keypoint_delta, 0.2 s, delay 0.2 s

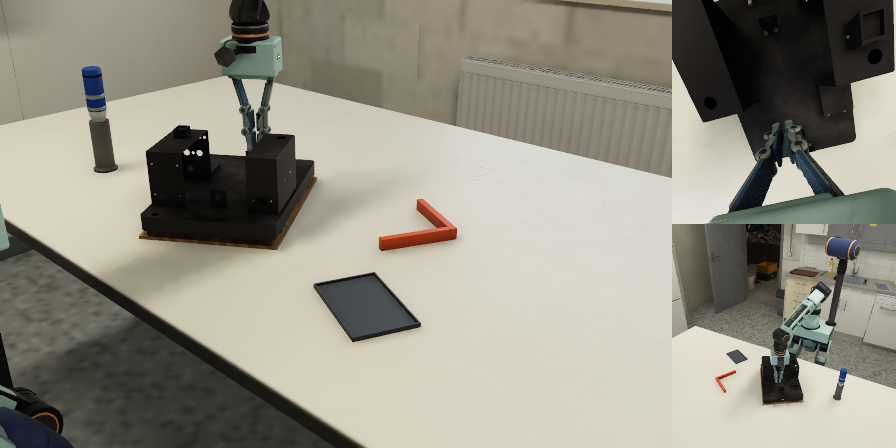R -145 409 1244, 1 100 0, -98 1 18, 6. Base. Camera 514, 0 42 91, 100 0 0

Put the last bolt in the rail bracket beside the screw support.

R506504535495501502507501500 B500500500
